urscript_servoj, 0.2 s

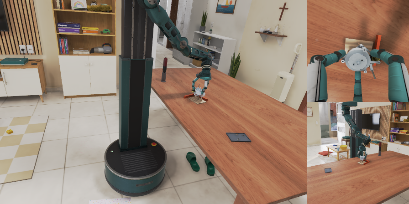R joints -94 39 36 -35 -92 -74, 102 447 94, -6 -11 -99, -98 19 4, 72, tips 0 -44 153, 39 22 153, -38 22 153. Torso joints 794. Base. Camera 1243 -393 627, -83 34 -44, 34 94 8
servoj([-1.6396, 0.6810, 0.6356, -0.6071, -1.6106, -1.2835])
rq_move(130)
set_thumb([0.000, -0.044, 0.153])
set_index([0.039, 0.022, 0.153])
set_middle([-0.038, 0.022, 0.153])
set_torso([0.794])
set_base([0.000, 0.000, 0.0000])

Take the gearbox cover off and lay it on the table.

servoj([-1.6395, 0.6816, 0.6345, -0.6070, -1.6102, -1.2834])
rq_move(173)
set_thumb([0.000, -0.036, 0.153])
set_index([0.031, 0.018, 0.152])
set_middle([-0.031, 0.018, 0.153])
set_base([0.000, 0.000, -0.0001])
